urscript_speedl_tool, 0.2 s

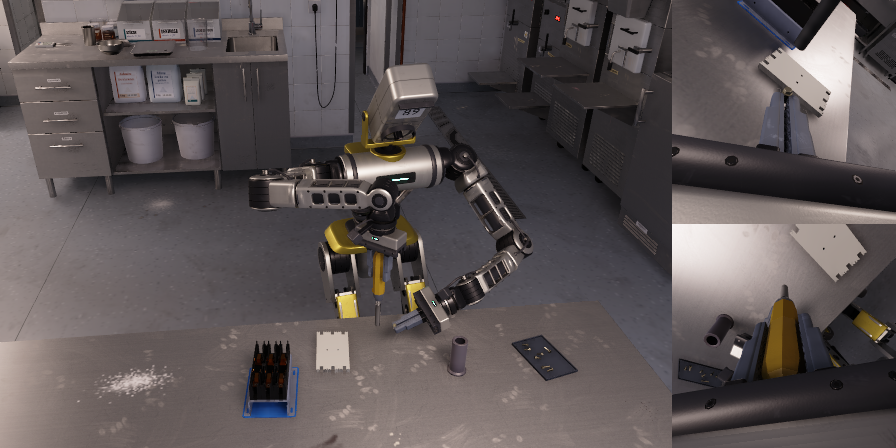R 102 836 1249, -1 100 0, -82 0 57, 29. L 158 1019 1278, -90 34 -27, -38 -30 88, 3. Base. Camera 1864, 0 49 87, 100 0 0

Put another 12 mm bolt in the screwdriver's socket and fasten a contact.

speedl(in_tool([0.000, 0.000, 0.000, 0.00, 0.00, 0.00]), a=5) # right
rq_move(255) # right
speedl(in_tool([0.064, -0.035, 0.102, -0.08, 0.38, 0.95]), a=5) # left
rq_move(254) # left
set_base([0.000, 0.000, 0.00])
